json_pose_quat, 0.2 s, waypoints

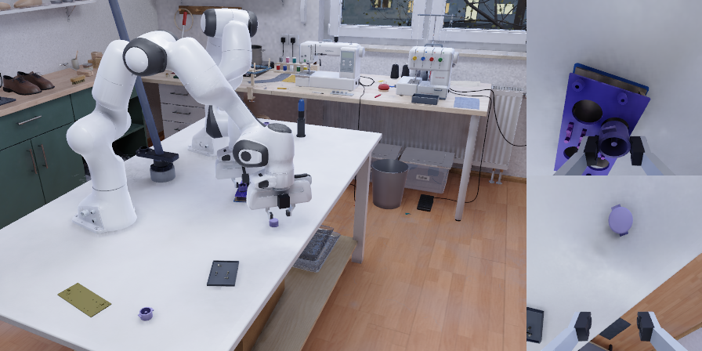R 629 -246 853, -1 -1 -100, 76 65 -1, 46. L 380 -20 810, -1 1 -100, -81 -58 0, 31. Camera 1158 -1452 1587, -40 82 -42, 90 42 -2
{"right": {"position": [0.629, -0.246, 0.853], "rotation": [0.002, -0.417, -0.909, 0.004], "gripper": 0.046}, "left": {"position": [0.380, -0.020, 0.810], "rotation": [0.002, -0.889, 0.457, 0.005], "gripper": 0.031}}

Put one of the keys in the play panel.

{"left": {"position": [0.379, -0.021, 0.807], "rotation": [0.003, -0.832, 0.555, 0.005], "gripper": 0.020}}
